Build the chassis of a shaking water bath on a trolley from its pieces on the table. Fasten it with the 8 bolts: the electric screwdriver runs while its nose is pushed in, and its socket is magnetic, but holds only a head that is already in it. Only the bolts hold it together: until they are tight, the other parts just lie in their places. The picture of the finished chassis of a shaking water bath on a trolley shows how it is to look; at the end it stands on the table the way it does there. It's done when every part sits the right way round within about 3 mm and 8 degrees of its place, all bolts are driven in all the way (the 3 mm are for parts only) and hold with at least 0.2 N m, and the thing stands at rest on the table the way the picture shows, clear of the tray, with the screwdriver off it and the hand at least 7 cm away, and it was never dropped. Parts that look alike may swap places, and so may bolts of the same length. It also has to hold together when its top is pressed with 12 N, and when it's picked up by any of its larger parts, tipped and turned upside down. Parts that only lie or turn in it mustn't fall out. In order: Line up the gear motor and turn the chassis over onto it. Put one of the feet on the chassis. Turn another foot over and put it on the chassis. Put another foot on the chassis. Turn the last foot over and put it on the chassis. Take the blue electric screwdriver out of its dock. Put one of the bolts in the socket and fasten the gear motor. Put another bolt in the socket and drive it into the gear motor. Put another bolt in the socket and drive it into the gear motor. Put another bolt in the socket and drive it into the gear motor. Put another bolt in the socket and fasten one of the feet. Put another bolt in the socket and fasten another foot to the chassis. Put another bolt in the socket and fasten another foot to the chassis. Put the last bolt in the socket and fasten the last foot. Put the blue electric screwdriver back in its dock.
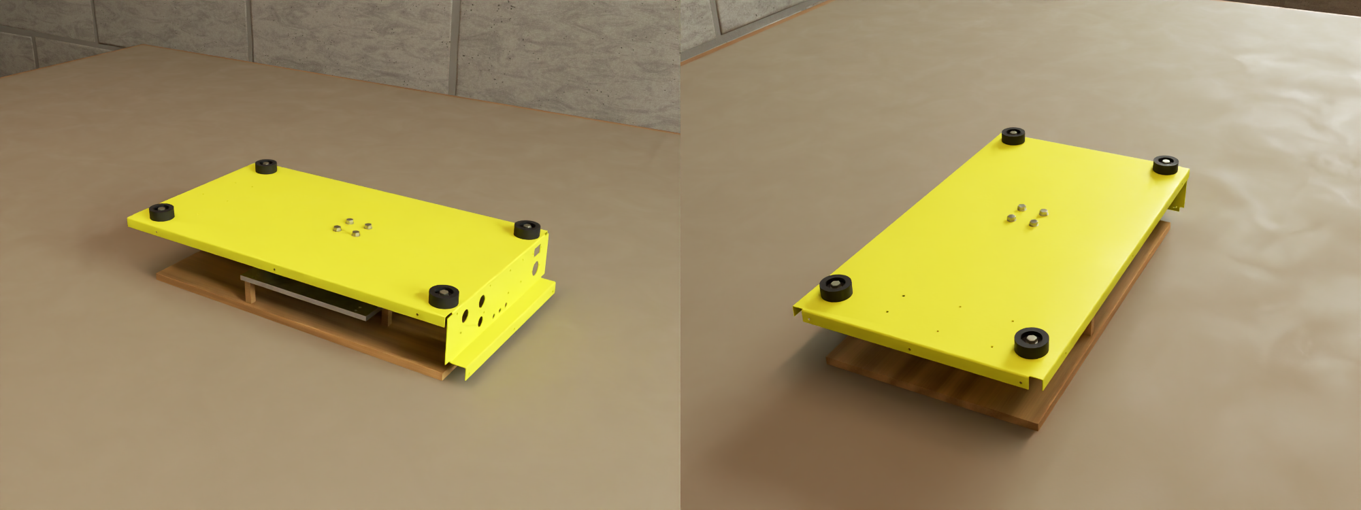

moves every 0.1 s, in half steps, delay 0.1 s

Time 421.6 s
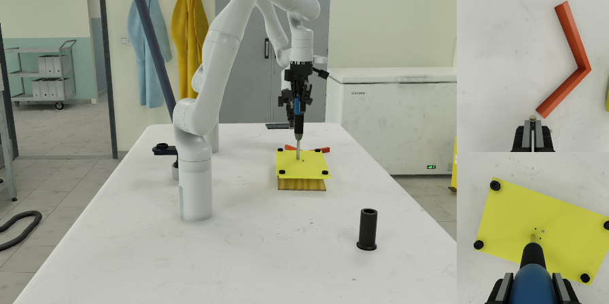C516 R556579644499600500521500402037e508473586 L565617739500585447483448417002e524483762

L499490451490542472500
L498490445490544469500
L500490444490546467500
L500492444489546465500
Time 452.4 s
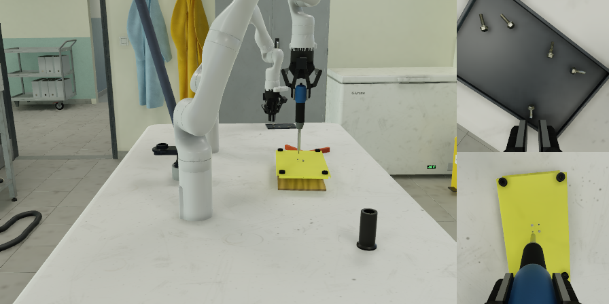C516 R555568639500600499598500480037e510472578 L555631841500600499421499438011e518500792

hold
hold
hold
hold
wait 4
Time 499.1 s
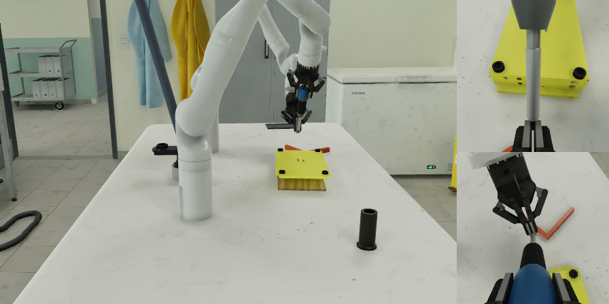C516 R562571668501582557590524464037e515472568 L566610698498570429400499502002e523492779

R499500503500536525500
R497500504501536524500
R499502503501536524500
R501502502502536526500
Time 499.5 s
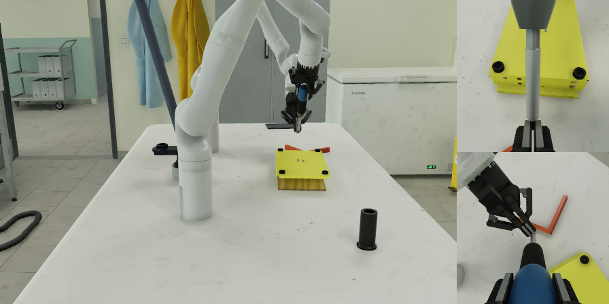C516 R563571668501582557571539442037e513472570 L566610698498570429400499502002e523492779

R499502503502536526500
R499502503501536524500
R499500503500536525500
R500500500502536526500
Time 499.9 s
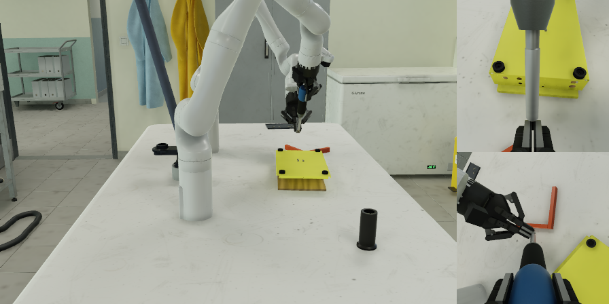C516 R563571668501582557545550426037e512471572 L566610698498570429400499502002e523492779

R498502501503534523500
R499502503502516512500
R500502504501496497500
R498504505501488493500
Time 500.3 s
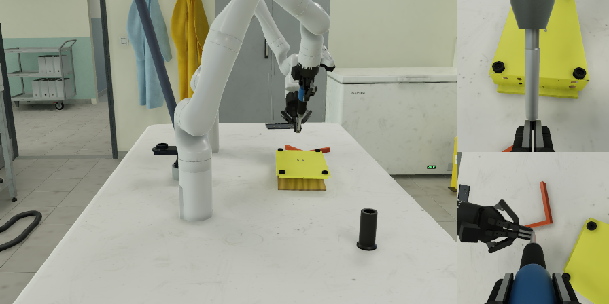C516 R564571668501582557525555420037e511471573 L566610698498570429400499502002e523492779

R497504504501490493500
R497502504502492495500
hold
R499502503
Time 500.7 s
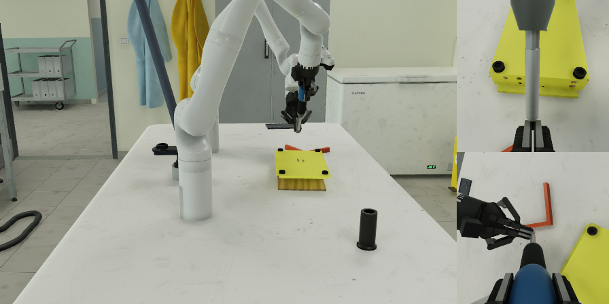C516 R563571668501582557533553422037e512471572 L566610698498570429400499502002e523492779

hold
hold
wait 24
R501502502501496497500
R501502502501488493500
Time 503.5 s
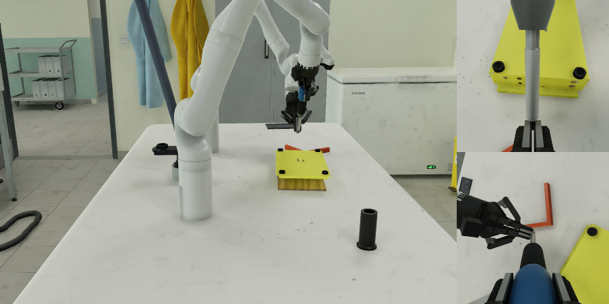C516 R563571668501582557534553423037e512471572 L566610698498570429400499502002e523492779

R501502502501476484500
R499502503501468477500
R499502503500464475500
R499502503500464475500
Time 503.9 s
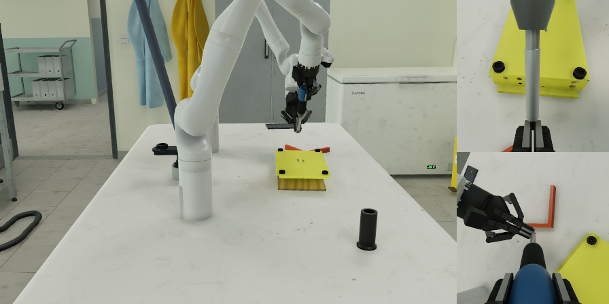C516 R563571668501582557555547431037e513472571 L566610698498570429400499502002e523492779

R498502501500464475500
R498502501500464475500
R501502502500464475500
R501504502500464475500
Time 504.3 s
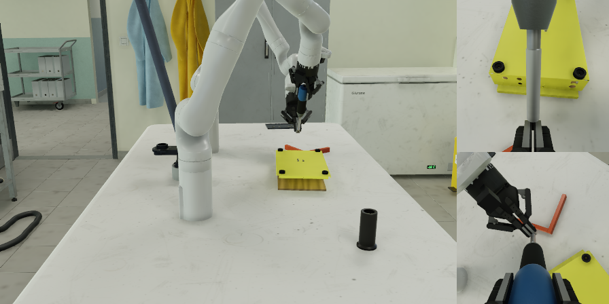C516 R563571668501582557579534449037e515472569 L566610698498570429400499502002e523492779

R500504500500464475500
R500502500500464475500
R500502500500464475500
R499502503501472481500
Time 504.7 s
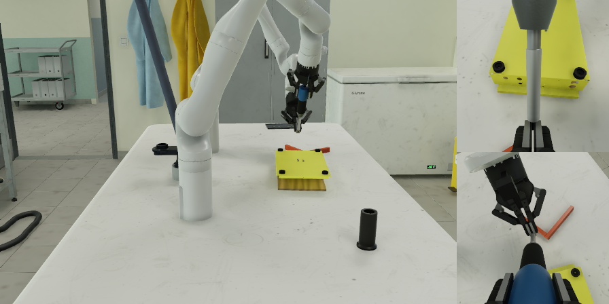C516 R562571668501582557595518473037e516473567 L566610698498570429400499502002e523492779

R501502502502492495500
R501502502501508506500
R501504502500512509500
R500504504501510506500
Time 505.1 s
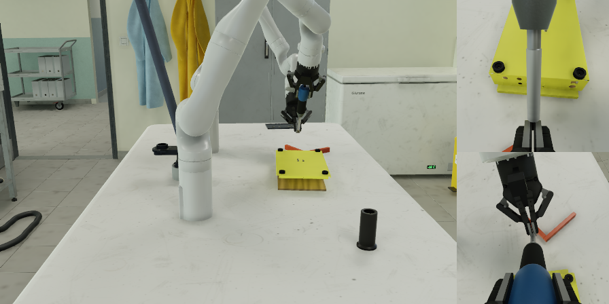C516 R562571668501582557596515477037e517473567 L566610698498570429400499502002e523492779

hold
R499502503
hold
hold
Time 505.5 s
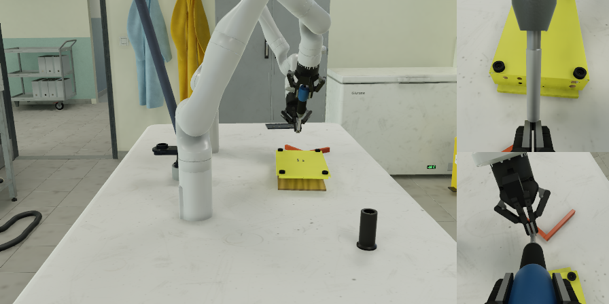C516 R562571668501582557595517474037e517473567 L566610698498570429400499502002e523492779

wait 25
R500504500501490493500
R501504497500480487500
R501504497500486491500
R502504499
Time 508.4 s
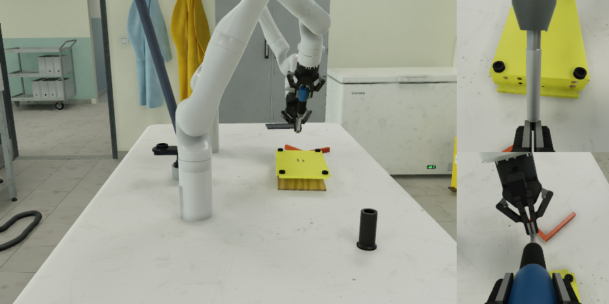C516 R562571668501582557598511482037e517473566 L566610698498570429400499502002e523492779

R501504502500514509500
R501502502501528520500
R499500503500536525500
R499500503500536525500
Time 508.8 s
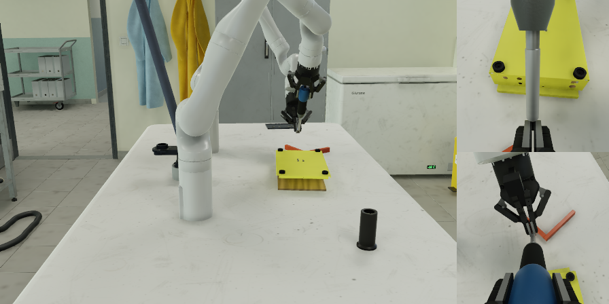C516 R563571667501582557593521470037e516473567 L566610698498570429400499502002e523492779

R499502503501536524500
R500502500501536524500
R500502500501536524500
R501502502500536527500
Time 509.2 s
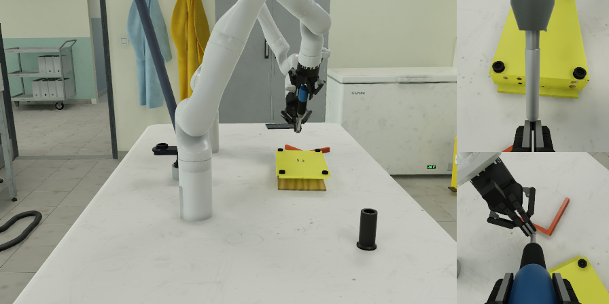C516 R563571668501582557576536447037e514472569 L566610698498570429400499502002e523492779

R501502502500536527500
R499502503501536524500
R498502501501538524500
R499500503500536525500
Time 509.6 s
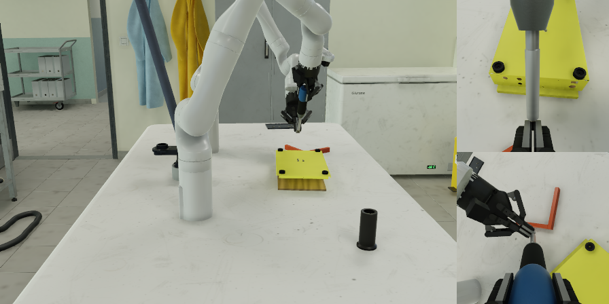C516 R563571668501582557551549429037e513472571 L566610698498570429400499502002e523492779

R501502502500536525500
R501504502502534521500
R500502500503516510500
R500500500501496497500
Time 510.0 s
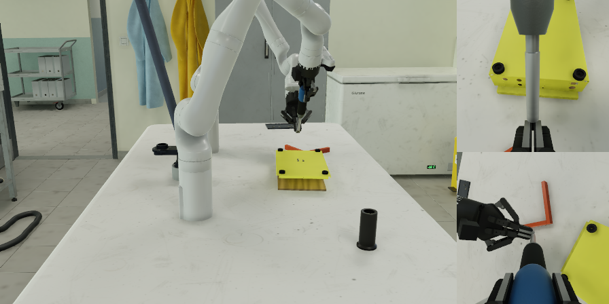C516 R564572668501582557524556420037e512471572 L566610698498570428400499502002e523492779

R501500502500488491500
R502502504500488491500
hold
R501502502
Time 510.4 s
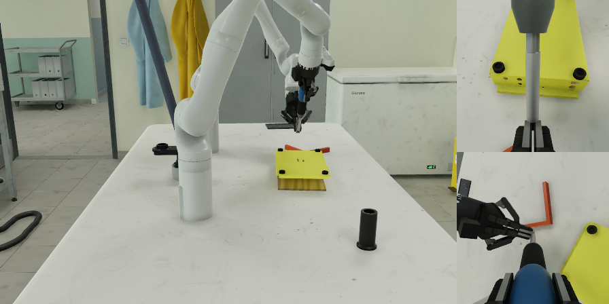C516 R564571668500582557533554422037e512472573 L566610698498570428400499502002e523492779

R500502500502500499500
hold
hold
hold
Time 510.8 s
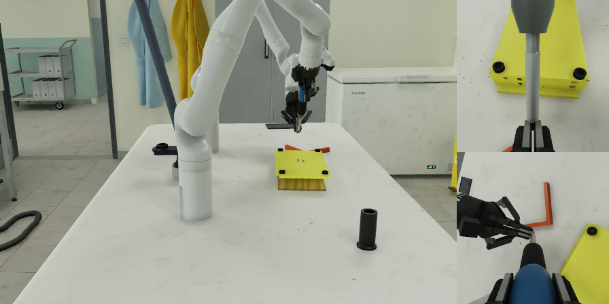C516 R564572668500582557533554423037e512472572 L566610698498570428400499502002e523492779

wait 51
L498500496500500500514
L498500496500500500507
L499498498
hold
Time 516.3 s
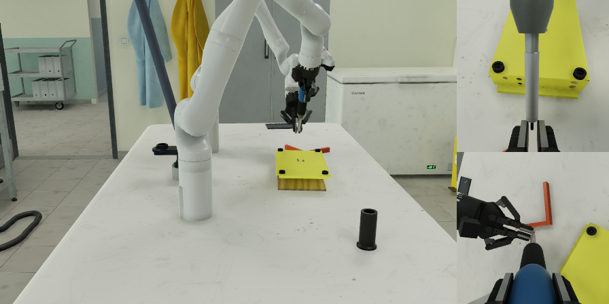C516 R563572668500582557533554422037e512472572 L566610697498570429400499502013e523492779

hold
R501492497501504502500 L499496507
R500490496500508504500 L498490514
R501486488497510506500 L501484524501496502500
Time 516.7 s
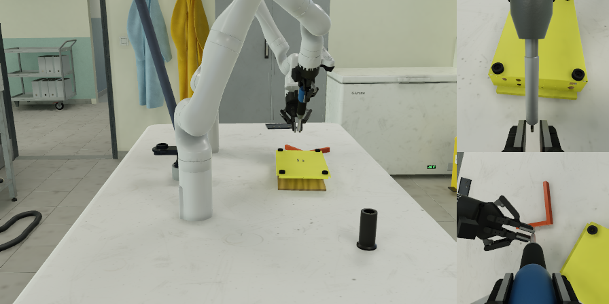C516 R564571668501582557530554421037e512471572 L565609699498570428400499502013e522491779

R499484480492510506500 L501484533502492508500
R496482471485508506500 L501488545505484518500
R492484463475506504500 L501492554507474526500
R495488455468504503500 L501500563510464533500
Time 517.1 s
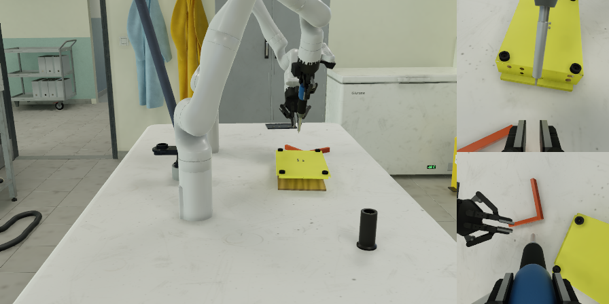C516 R563569662500588547522545414037e508470574 L566606708499572431401488489013e517487776

R496490454464502501500 L499506568512458536500
R498494454466500500500 L501510567513456538500
R497496456466500500500 L500512565513454538500
R496494454466500500500 L501512567515452537500
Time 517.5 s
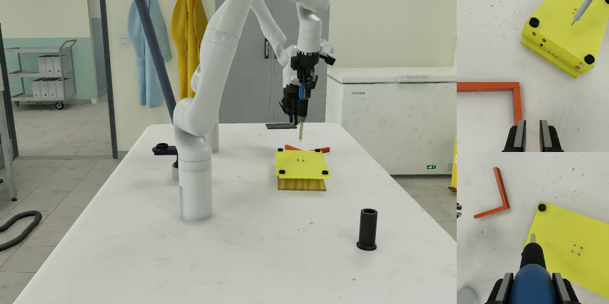C516 R562567652500597522521522405037e506471580 L566608723500578437417464456013e516483770

R494494458466500500500 L499512568514452536500
R496496466473500500500 L499512568515452533500
R497502477480500501500 L499514566515450533500
R502504486488500499500 L499514568514450531500
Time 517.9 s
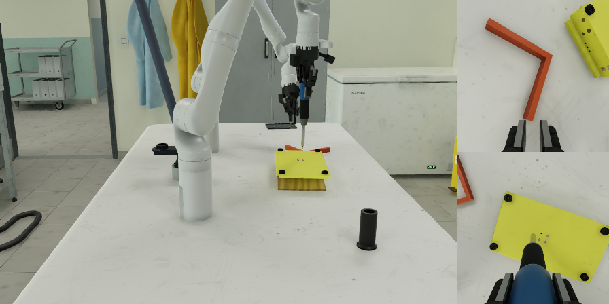C516 R561567644499600502521502402037e507472586 L565611739501584446451453427013e518481766

R501504493 L498512569514448531500
R501502497498500501500 L497510567513448529500
L499510566514448527500
L501510567514446527500
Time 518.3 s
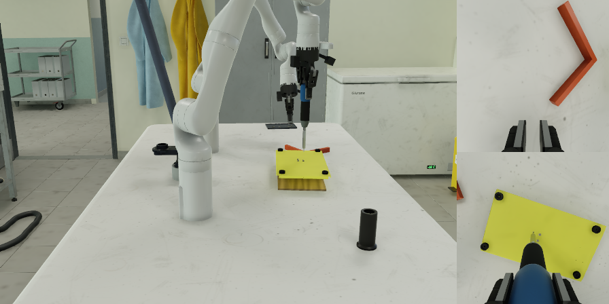C516 R561568644499600500521500402037e508473587 L564614754501589455494455411013e520481763

L504510568514446527500
L502514569515446524500e527508482
L499514566514444522503
L496512565514442522500
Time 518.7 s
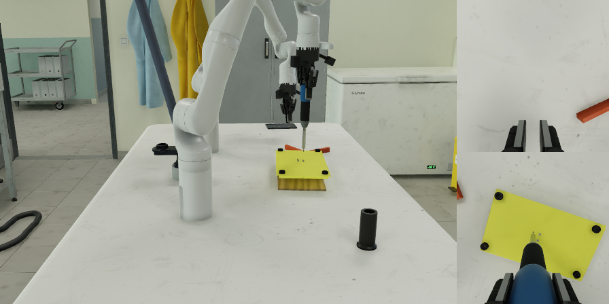C516 R561568644499600500521500402037e508473587 L564616769502593464539467414013e525483760

L495510568515444519500
L494512566514444518495
L496512565514442518500e528512488
L499512566515442515500
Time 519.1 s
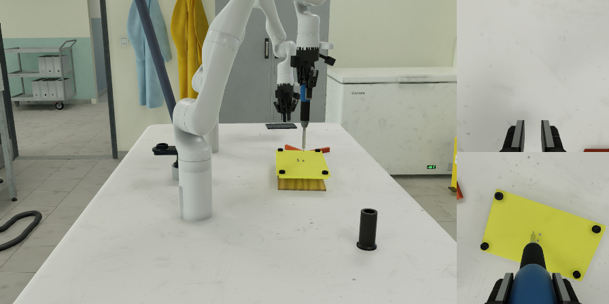C516 R561568644499600500521500402037e508473587 L562618783501597474576482438011e530485758

L499510568515442515500
L498512569514442513500
L500514565513442511500
L498512569514442509500
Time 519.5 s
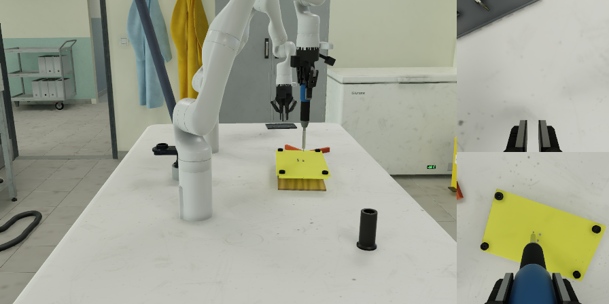C516 R561568644499600500521500402037e508473587 L561621798501599485597495476011e536489758

L497512567514442509500
L500510570514440506500
L499512568513440504500
L499512566513446504500
